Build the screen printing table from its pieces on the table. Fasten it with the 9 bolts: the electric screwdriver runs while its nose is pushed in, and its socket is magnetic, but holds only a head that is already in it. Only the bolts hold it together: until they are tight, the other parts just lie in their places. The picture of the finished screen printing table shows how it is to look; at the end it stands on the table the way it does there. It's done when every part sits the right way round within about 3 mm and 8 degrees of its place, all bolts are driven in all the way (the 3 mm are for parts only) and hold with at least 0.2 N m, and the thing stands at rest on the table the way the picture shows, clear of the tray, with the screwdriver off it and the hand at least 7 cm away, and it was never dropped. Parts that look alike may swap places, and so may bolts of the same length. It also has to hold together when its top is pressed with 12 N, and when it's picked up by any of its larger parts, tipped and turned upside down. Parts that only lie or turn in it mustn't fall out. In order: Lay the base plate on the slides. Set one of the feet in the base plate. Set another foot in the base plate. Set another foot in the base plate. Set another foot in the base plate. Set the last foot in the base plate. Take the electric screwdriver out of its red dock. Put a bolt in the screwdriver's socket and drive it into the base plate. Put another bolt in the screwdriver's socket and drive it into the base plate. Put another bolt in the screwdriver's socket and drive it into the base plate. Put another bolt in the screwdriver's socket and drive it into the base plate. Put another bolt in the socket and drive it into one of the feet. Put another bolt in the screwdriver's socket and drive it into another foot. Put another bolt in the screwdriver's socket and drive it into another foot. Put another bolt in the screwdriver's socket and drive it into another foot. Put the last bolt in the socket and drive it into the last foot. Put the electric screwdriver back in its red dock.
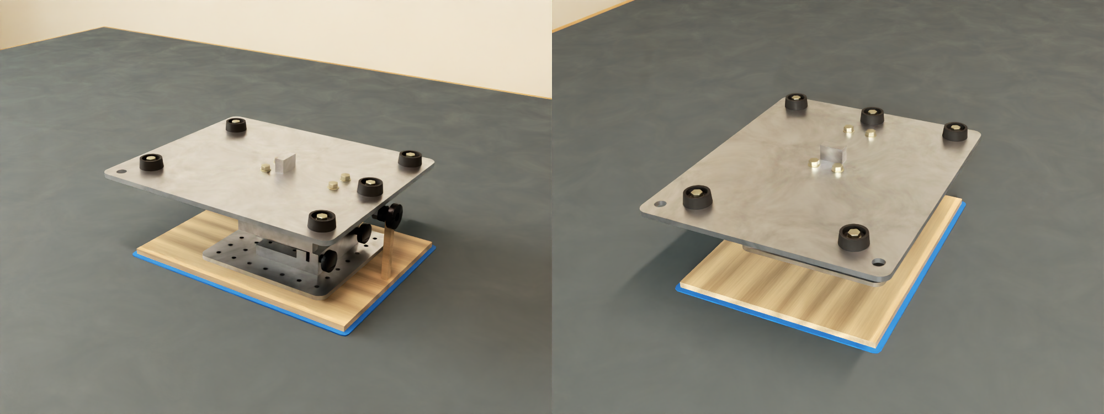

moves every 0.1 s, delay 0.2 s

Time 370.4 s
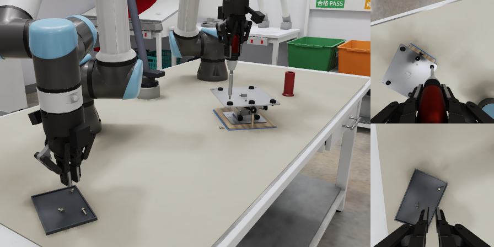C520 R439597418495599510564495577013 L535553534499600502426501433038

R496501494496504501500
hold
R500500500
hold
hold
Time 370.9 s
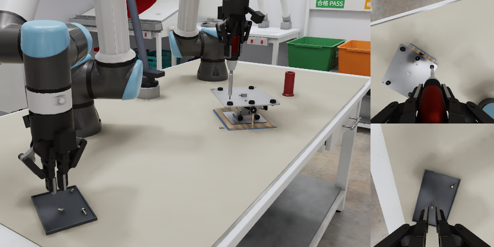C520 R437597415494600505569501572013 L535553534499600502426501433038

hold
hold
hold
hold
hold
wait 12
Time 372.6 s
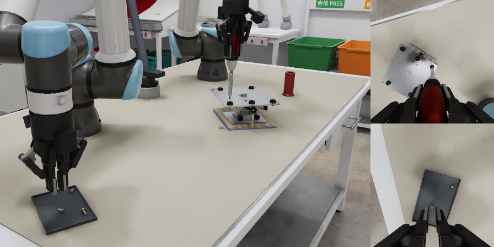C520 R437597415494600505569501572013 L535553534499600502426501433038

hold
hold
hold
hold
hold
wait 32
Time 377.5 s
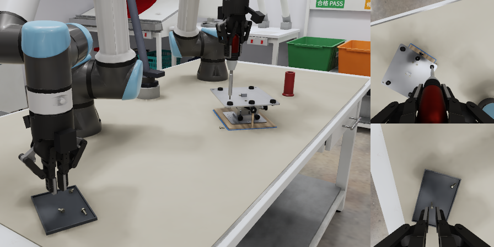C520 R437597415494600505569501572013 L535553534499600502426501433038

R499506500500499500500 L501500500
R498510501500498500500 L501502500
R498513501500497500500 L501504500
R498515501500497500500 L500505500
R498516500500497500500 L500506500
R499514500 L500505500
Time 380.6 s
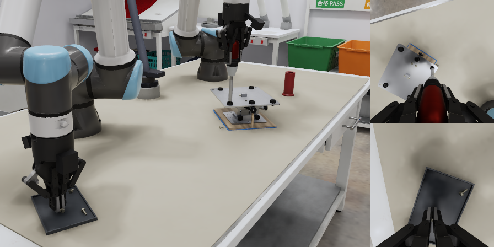C520 R436608415494600505565500576003 L535558534499600502426501433038

hold
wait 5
R500498500
R500495500 L500500499
R501491500 L500501499
R502488502501499500500 L500502500
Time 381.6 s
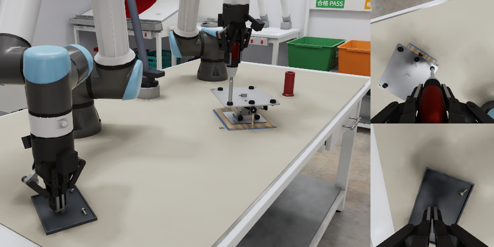C520 R436607415494600505565500576003 L535558534499600502426501433038

R505485506503496499500 L500504500
R510484513505493498500 L500505501
R517485520508488497500 L500505500
R523488528511483496500 L500505500
R528491534513480494500
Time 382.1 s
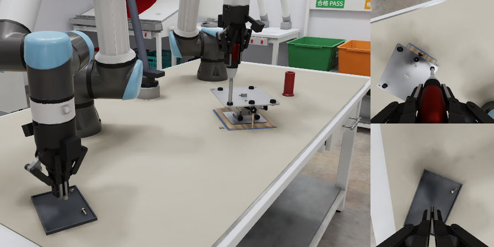C520 R439600419495599509558495581003 L535559534499600502426501433038

R533493538515478492500
R534495540516476490500
R533495541516476489500 L501505500
R532495541515477487500
R533496541515478486500
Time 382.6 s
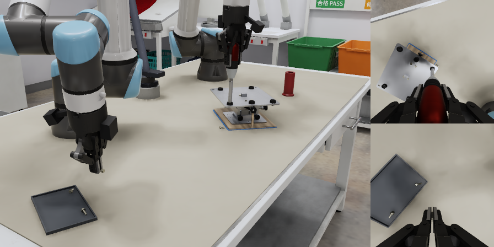C520 R455596438500595532520469593003 L535559534499600503426501433038

R533497541515479485500 L500504500
R533498541515479484500
R534498541514480482500
R534497541514481481500
R533497541514481479500
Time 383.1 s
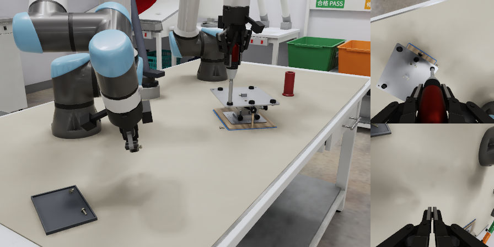C520 R473594460505583556472447580003 L535560534499600503426501433038

R533498541514483479500 L500505500
R533498541513484478500
R533499540513485477500 L500504501
R533500540513486476500
R533499541512487475500 L500504500
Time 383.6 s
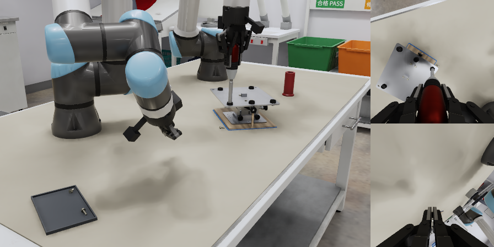C520 R491592482510564576429450550003 L535560534499600503426501433038

R532499541512489475500 L500505500
R532500540512490475500
R529501535511492477500
R526501530509494479500
R520501523507497484500
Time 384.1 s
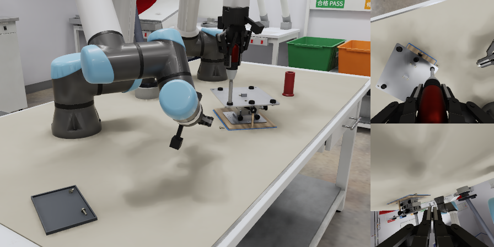C520 R508592504513540591405480523003 L535560534499600502426501433038

R513500515505498489500
R507500508503499494500 L500505500
R503501503
R501501501
hold
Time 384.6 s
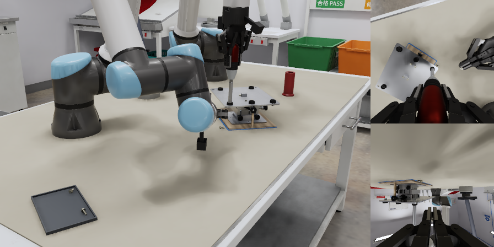C520 R516592513515528595401500516003 L535560534499600502426501433038

hold
hold
hold
hold
hold
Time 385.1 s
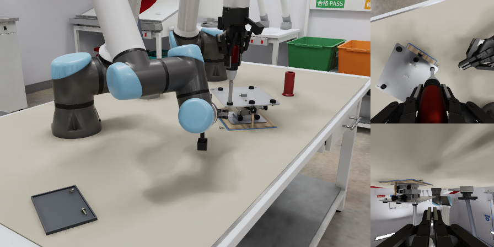C520 R516592513515528595401500516003 L535561534499600502426501433038

hold
hold
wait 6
L501502500
L501500500
L501495500
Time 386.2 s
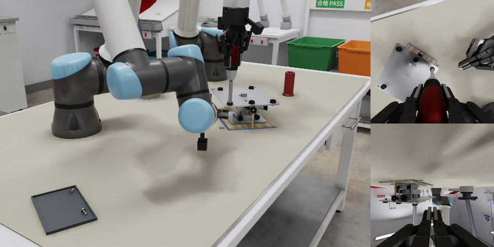C520 R516592513515528595401500516003 L535560534499600503426501433038

L501490500
L499484498
L495479495
L489481490
L483484484
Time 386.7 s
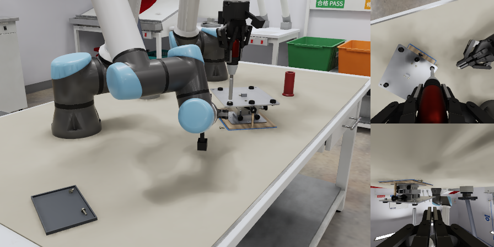C520 R516592513515528595401499516003 L534554533499600502426501433038

L476490477
L473496472
L474500472
L478501476
L483502483499500500500
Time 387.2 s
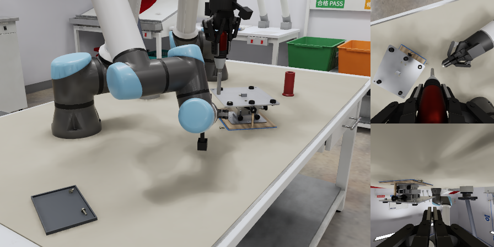C520 R516592513515528595401499516003 L522550521499600503426501433038

L489502490
L495501495
hold
L500499500
hold
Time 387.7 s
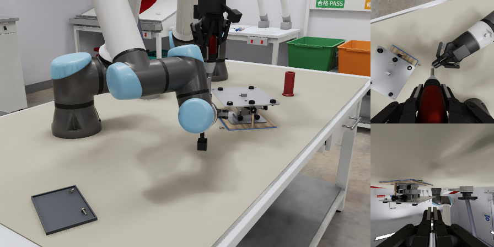C520 R516592513515528595401500516003 L517551516500600502426501433038

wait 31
L500500500
L501501500
L501503500
L500505499
L499507499
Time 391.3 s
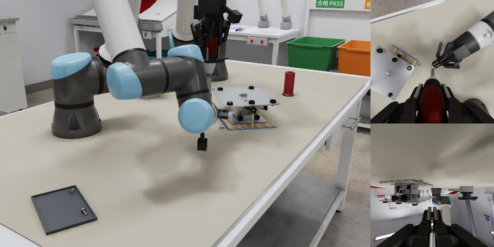C520 R516592513515528595401500516003 L517552516499600502426501433038

L500507500
L500506500
L500505500
hold
L500501499
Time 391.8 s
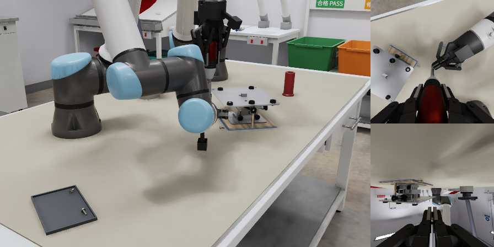C520 R516592513515528595401500516003 L517556515499600502426501433038

R500499500
hold
hold
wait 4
L500500500500498500500
L500500501500494500500
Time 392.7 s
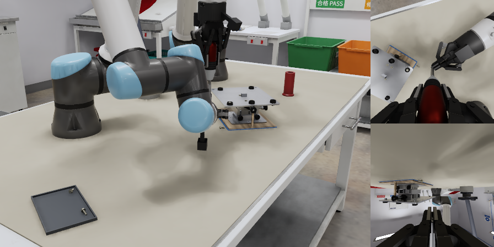C520 R516592513515528595401500516003 L517556515500600502426501433038

L500500501500491500500
L500500501500487500500
L500500500500484500500
L500500500500481500500
L500500500500480500500
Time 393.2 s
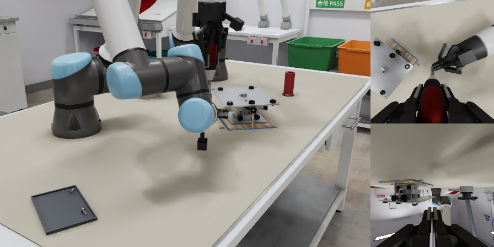C520 R516592513515528595401499516003 L517556515500600502441501419038

L500500501500480500500
L500499501500480500500
L500500501500480500500
L500500500500480500500
L500500500500480500500
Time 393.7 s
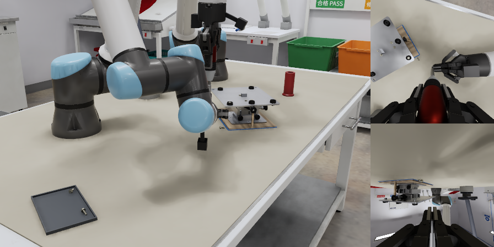C520 R516592513515528595401500516003 L517557516499600501475501403038

L500501500500479500500
L500501500500480500500
L500500500500480500500
L500500500500480500500
L500500501500480500500
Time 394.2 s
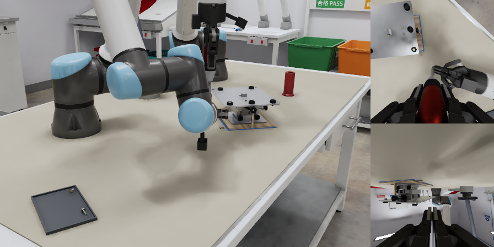C520 R516592513515528595401500516003 L517557516499600502513502401038

L500500501500482500500
L500500500500484500500
L500500500500488500500
L500500500500492500500
L500501500500495500500
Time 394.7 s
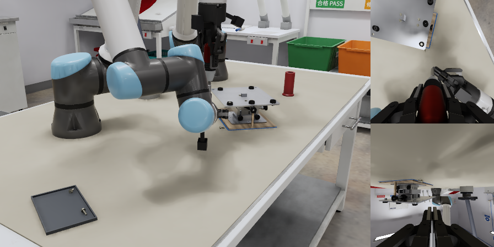C520 R516592513515528595401499516003 L517557516499600501543501410038

hold
L500500500
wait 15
R500500500500500500514
R500500500500500500508
hold
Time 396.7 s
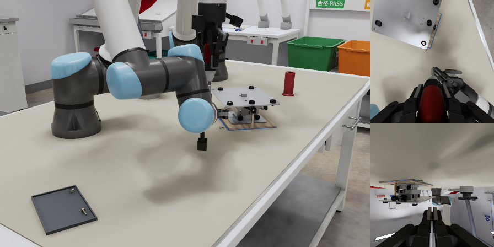C520 R516592513515528595401499516003 L517557516499600501547501412038

hold
R500500499 L500498500
R500500497 L500496500
R498499493 L501493501
R495497486498500499500 L503489502
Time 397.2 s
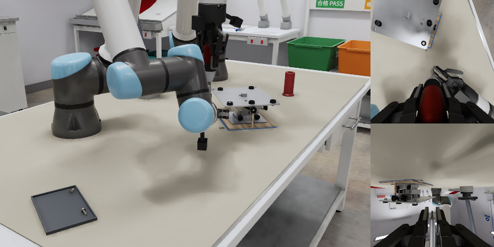C520 R516592513515528595401499516014 L517557516499600501547502412038

R491496479494500497500 L507486504
R485496471490499495500 L514486509
R480497464487499494500 L523487514
R475499460483498493500 L533491520
R472500457479497493496 L541496525
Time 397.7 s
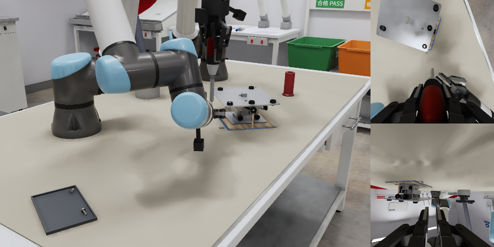C520 R511591502517537591401507515014 L521551519499600501547501412038

R470500456477496492500 L544500527
R469501455477495493500 L544503527
R469503454477494494505 L539505524
R470503454477494494500 L531505519
R470503454477493495500 L522503513
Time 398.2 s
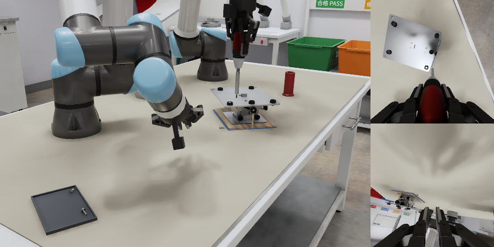C520 R495591478520566573403525504014 L544551532498600501547501412038

R469503455477493496500 L513502508
R467504455476492496500 L506500504
R467504454476491497500
R469504455477491499500
R470503455477491499500
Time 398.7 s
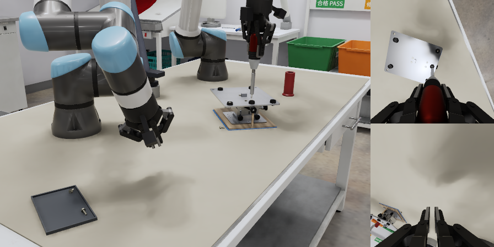C520 R478593453520588543407531480009 L552553537499600501547501412038

R469505455477491500500
R469506454477491501500
R469506455477491502500
R470505457478491502500
R474505463481492502500
